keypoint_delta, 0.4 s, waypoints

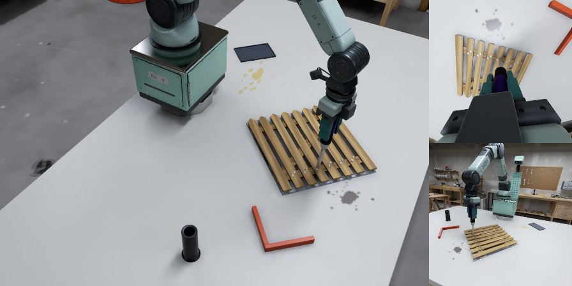R 307 775 789, 0 100 0, -75 0 -66, 29. Camera 958, 0 72 69, 100 0 0

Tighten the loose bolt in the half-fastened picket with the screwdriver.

R499503501480500480524500519
